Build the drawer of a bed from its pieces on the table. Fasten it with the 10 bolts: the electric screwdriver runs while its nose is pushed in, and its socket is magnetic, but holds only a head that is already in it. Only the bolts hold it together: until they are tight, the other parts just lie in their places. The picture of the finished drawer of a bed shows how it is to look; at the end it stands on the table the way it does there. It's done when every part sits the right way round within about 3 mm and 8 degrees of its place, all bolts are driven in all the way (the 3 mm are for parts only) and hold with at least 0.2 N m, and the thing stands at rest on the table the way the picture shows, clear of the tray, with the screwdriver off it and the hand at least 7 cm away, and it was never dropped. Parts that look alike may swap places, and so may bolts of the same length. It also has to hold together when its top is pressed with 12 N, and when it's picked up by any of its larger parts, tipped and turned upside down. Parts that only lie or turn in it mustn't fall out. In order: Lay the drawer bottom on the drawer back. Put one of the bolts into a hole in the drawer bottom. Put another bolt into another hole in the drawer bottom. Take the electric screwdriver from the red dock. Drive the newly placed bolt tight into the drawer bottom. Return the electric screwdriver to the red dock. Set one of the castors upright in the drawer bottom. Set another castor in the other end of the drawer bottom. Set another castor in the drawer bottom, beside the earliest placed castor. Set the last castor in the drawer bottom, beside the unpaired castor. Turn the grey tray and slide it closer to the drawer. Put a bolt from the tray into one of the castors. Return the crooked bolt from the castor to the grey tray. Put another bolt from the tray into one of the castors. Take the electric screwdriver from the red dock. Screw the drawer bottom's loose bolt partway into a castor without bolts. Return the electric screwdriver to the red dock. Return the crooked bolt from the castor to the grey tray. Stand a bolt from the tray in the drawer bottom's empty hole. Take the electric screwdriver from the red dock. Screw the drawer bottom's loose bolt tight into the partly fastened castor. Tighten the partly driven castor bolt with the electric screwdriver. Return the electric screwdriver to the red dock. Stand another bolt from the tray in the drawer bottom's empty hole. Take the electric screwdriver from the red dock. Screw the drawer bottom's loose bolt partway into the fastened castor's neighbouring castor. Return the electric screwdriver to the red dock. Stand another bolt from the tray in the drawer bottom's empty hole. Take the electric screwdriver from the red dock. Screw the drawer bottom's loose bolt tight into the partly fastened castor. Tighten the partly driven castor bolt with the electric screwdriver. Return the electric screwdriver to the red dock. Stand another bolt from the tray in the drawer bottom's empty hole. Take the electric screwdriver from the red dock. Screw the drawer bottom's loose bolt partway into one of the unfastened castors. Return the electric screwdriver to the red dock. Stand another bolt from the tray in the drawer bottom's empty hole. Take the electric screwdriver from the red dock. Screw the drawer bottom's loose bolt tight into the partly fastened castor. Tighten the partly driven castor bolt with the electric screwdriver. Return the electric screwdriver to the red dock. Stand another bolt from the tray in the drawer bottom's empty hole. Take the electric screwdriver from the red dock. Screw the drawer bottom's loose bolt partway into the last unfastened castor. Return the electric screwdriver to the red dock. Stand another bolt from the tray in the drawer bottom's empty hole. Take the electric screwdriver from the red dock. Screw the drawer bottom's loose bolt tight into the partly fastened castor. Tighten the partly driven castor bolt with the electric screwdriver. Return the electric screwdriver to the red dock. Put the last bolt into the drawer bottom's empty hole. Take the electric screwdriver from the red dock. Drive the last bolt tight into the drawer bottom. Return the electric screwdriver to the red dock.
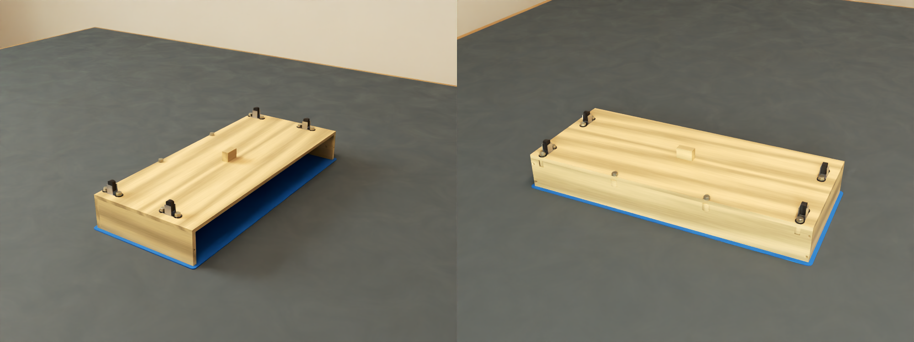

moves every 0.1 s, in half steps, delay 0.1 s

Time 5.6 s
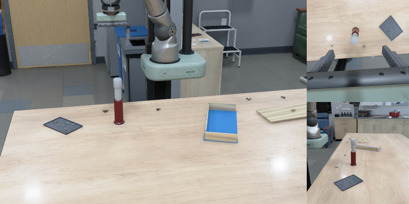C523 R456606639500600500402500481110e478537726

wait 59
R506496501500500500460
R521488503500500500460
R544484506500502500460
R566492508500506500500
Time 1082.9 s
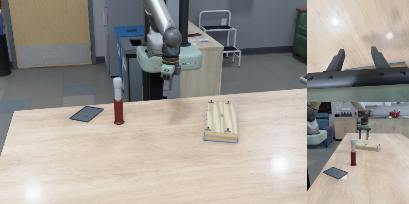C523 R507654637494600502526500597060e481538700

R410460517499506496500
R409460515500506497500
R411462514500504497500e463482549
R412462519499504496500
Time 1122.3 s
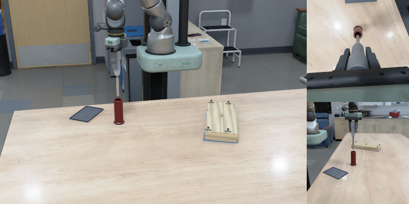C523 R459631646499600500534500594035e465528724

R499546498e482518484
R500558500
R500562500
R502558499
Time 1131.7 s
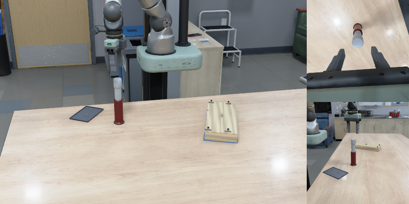C523 R459627647508600497527500596059e461528731

R494446546493478469500
R493474563494478471500e466502562
R491504567497478471500
R489534556499478470500
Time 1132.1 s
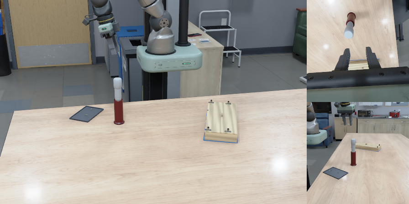C523 R457618658529596496511501599036e454528744

R492556543500478469500
R493568529500478469500
R496572517501478470500e421580490
R499574508503480472500
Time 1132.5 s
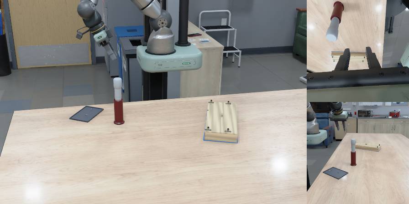C523 R455630667551586503494500600036e438542744

R501576507503480472500
R501576507504478471500
R499576506506478472500e451602463
R500576503507478474500
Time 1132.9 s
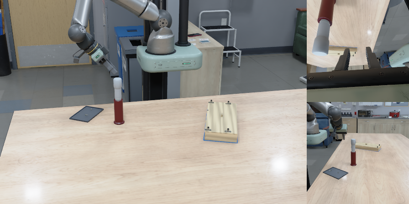C523 R455647668567572515478501597036e425563736

R500578500508478472500
R500578497510480474500
R500576500510480474500e490610446
R501574502511478475500
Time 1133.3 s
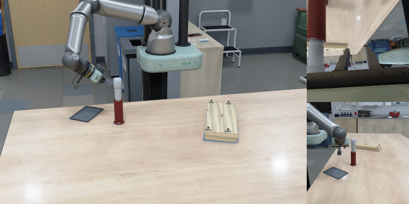C523 R455664668577556531462500593036e421587725

R500574500511480478500
R502570499509484482500
R499564498507488486500e519584463
R499550498505494493500
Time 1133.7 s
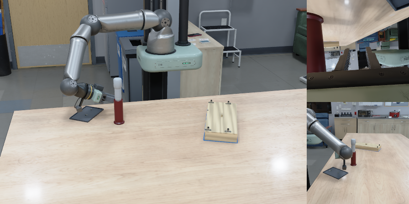C523 R455679668580540545450501587036e425608714

R498532501
R498514501500500500500
hold
hold
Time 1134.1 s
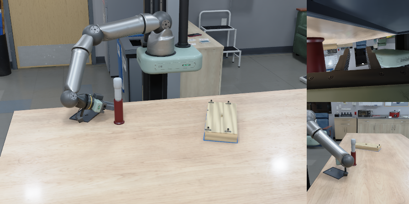C523 R455686668580537547449500586036e426612712

hold
hold
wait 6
B501494500
B501480500
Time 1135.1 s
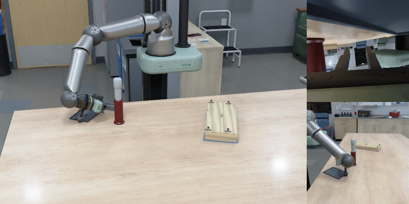C523 R455685668580538547449500586036e425612712

B500464500
B500453500
B500447500
B500447500
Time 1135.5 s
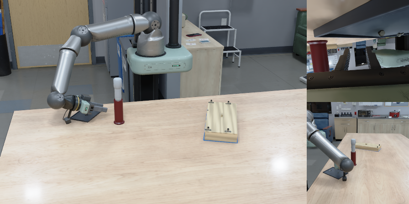C523 R436685665580538547449500586036e407612709

B500453500
B500464500
B501479500
R503500500
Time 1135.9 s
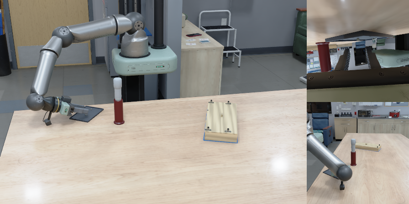C523 R420686662580538547449501586036e392612706

hold
hold
hold
hold
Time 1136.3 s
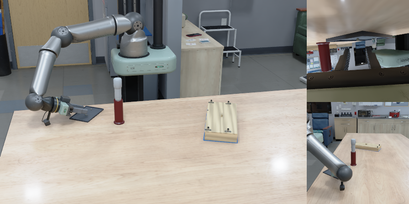C523 R420686661580538547449500586036e391612705

hold
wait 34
R501504502500500500476
R505514506
R508522509
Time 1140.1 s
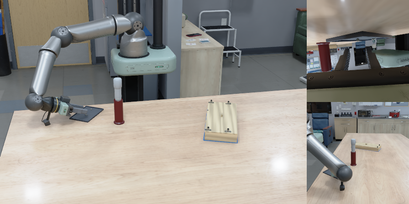C523 R420686662580538547449500586015e391613705

R505522506
R503516503
R500512500
R500508500
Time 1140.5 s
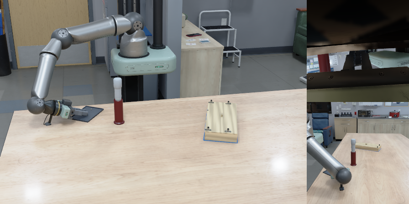C523 R421690663580537547449500586012e391615705

hold
hold
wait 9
R502504499500500500488
hold
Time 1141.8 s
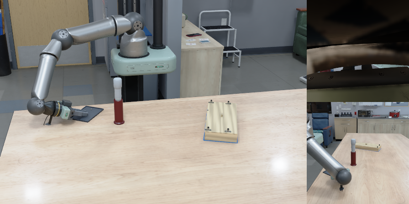C523 R421691663580537547449501586012e391615705

hold
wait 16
R500502500
R501484502
R501462502498500501500
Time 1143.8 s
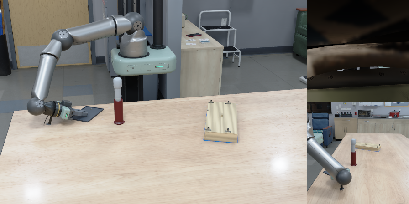C523 R421690663580537547449501586006e391614705

R501436502498500504500e487446519
R501418502497500505500
R500408500495500507500
R499406498495500509500e496416524
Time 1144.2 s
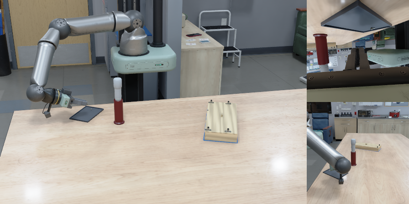C523 R421675663578541547449501586006e388604709

R499402498493500514500
R500398500491500515500
R503398500491498515500e514410530
R507404499491500515500
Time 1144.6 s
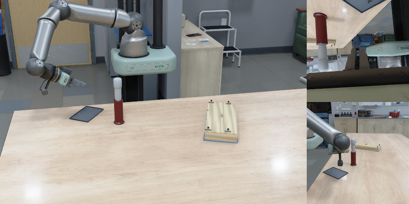C523 R421653663573552544448501586006e389583715

R515406496491500515500
R525408492491500515500e528418521
R542416488491500515500
R557424487490500516500
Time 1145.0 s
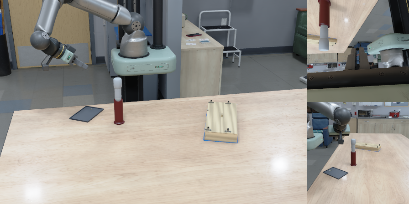C523 R427631662565565539448500586006e396559722

R573438484490500516500e546434509
R581454482491500515500
R587472477491500515500
R595484474490500516500e547458485
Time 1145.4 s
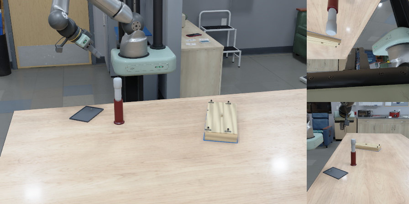C523 R445620658557575534448500585006e407546722

R595492474490500516500
R595498474490500516500
R596500472490500516500e548474473
R594500472490500516500
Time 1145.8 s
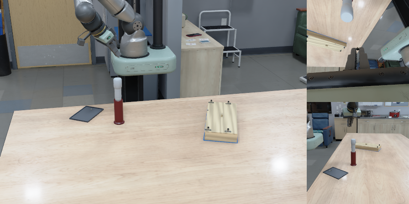C523 R466620652546584529448500585006e418539717

R592500473490500516500
R595500474490502516500
R596500475490502516500e557484469
R596500475490500516500
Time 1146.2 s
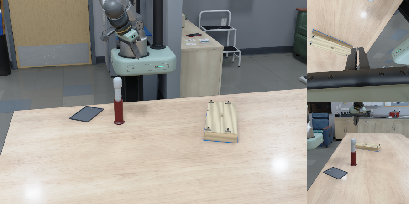C523 R484620647537590523448499585006e428535712

R595500474490500516500
R593500475490500516500
R593498475489500515500e564498465
R595498474489500515500
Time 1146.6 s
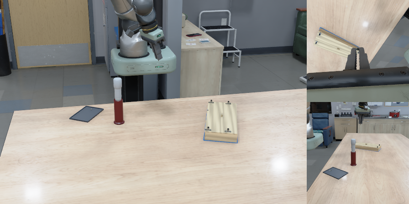C523 R508620641524596515448499585006e446533702

R595500474490500516500
R598502474490500516500
R596512472490500516500e577522458
R595522474490500516500
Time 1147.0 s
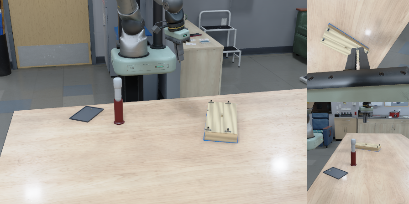C523 R530621635512599508448499585006e463536693

R590540477490500516500
R583554481490500516500
R568570485488500517500e574544465
R554582487488500517500
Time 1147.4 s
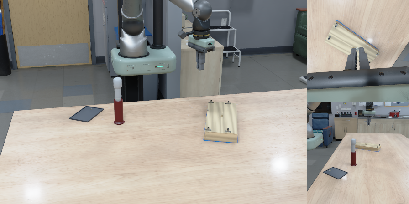C523 R548632631499600501448499586006e482544685

R536592491489500515500
R522600495490498513500
R506600498492498512500e539544478
R499596498495500509500
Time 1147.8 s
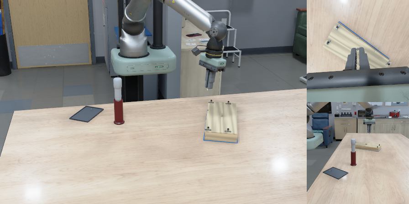C523 R553653629488599494448499585006e494554679

R496584498497500505500
R496572498497500503500
R497554500
R497538500
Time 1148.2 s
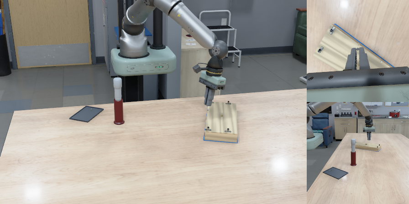C523 R553669629485599492448499585006e498562676

R500520500
hold
R500500500
hold
hold
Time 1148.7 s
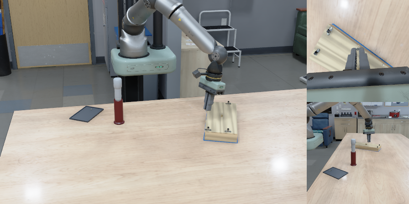C523 R553672629485599492448499585006e499563676

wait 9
R501506502
R505518503501500502500e504516492
R509526505
R509528505
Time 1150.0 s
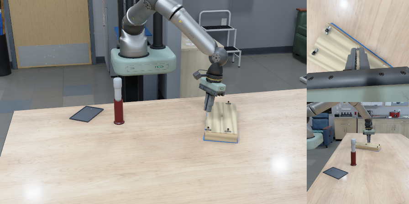C523 R554675630485599493448498585006e500566674

R508526504
R503524500
R498520501502500499500
R498512501
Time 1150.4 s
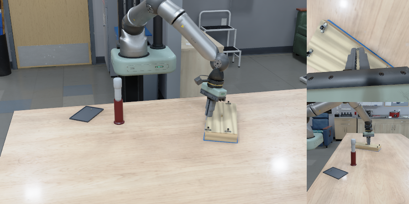C523 R554680630485599493448498585006e502569674

R500510500
R500510500
R500508500
R500506500
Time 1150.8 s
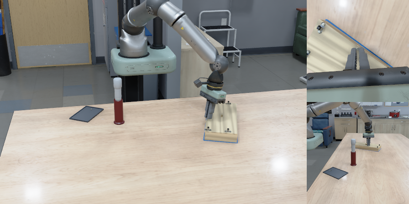C523 R554682630485599493448498585006e502570673

hold
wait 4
R500502500
R500506500
R500506500
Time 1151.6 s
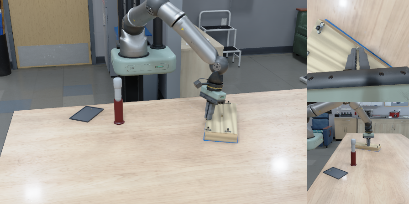C523 R554683630485599493448498585006e502570673

R500504500
hold
hold
hold
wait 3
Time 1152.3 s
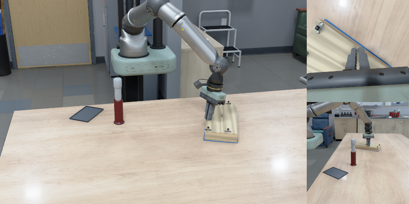C523 R554683630485599493448498585006e502570673

hold
hold
R500502500500500500514
R500502500500500500505
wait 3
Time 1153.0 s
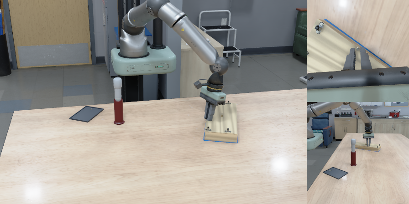C523 R554684630485599493448498585011e502570673

hold
hold
hold
hold
hold
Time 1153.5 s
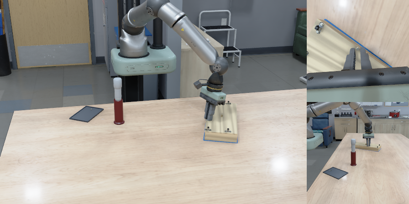C523 R554684630485599493448498585011e502570673

hold
hold
hold
hold
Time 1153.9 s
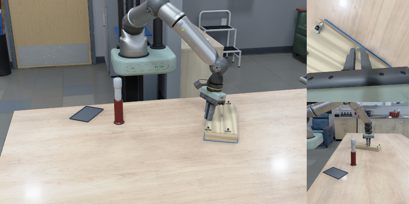C523 R554684630485599493448498585011e502570673

hold
hold
hold
hold
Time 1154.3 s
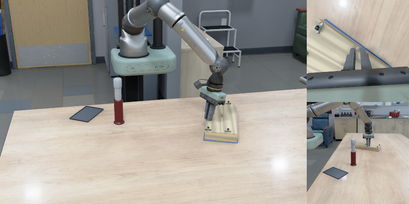C523 R554684630485599493448498585011e502570673

hold
hold
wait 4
R500496500
R497478500
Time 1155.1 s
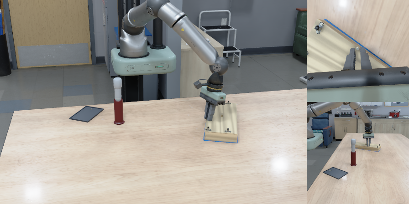C523 R554684630485599493448498585011e502570673

R488460502500502500540
R465450505500506500540e461456509
R441446507500510497540
R425446510502514496516
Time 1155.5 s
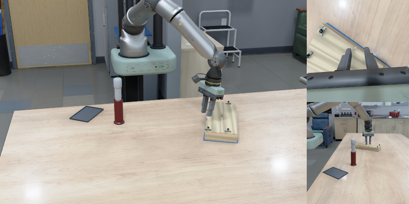C523 R549675631485599493451499587052e495561675

R419450515502516496500
R413456517502518496500
R410460517503518495500e430450529
R407462517503518495500
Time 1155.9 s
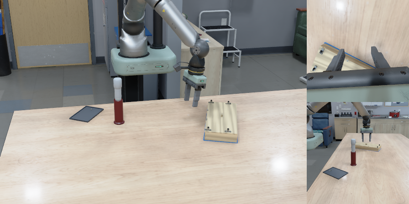C523 R530664634488599496462499592060e480548681

R407460517502520496500
R410460520502520496500
R412460519502518496500e440458544
R412460516502518496500
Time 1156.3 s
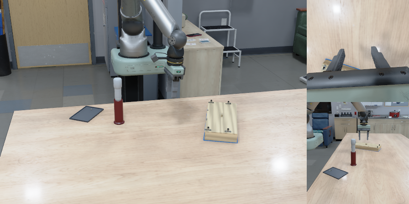C523 R510655638492600498476500597060e466537691

R413460514502520496500
R413462514502520496500
R412462516500518497500e456470554
R412462516499518496500
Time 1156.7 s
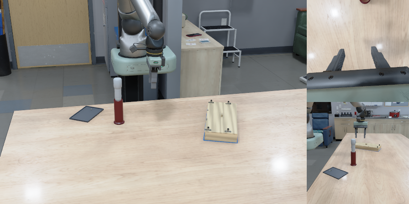C523 R491647641495600500490500600060e456529703

R413462514501518494500
R415464516502518496500
R417466516500516497500
R426472514500512497500
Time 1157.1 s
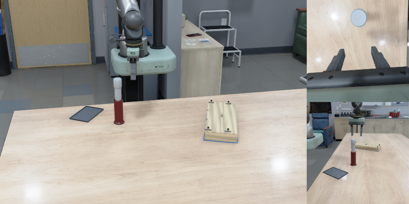C523 R474639644498600500502500600060e451525712

R438482510502508499500e479494528
R457500504
R474512503500500500500
R488510502
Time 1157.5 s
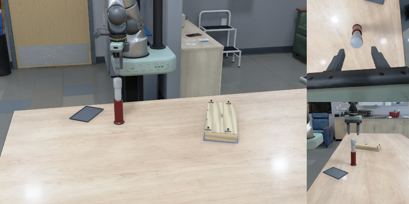C523 R460636646500600500509500600060e447524718

hold
hold
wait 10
R500500500500500500496
R500514500
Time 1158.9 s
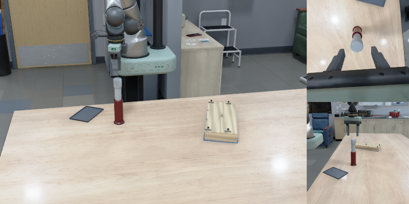C523 R459637646500600500508500600060e447524718

R500532497
R500554497
R500568497
R500572497
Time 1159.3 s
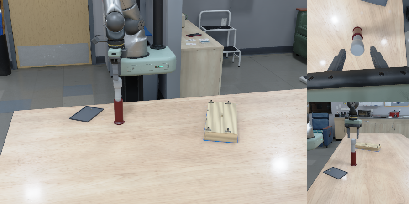C523 R459644646500600500508500600056e445526714

R499568498e484530459
R500554500
R500538500
R502522499
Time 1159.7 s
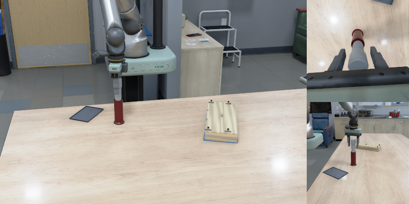C523 R459659645500600501508500600056e442533703

R500508500
hold
R500498500500500500460
R500500500500500500460
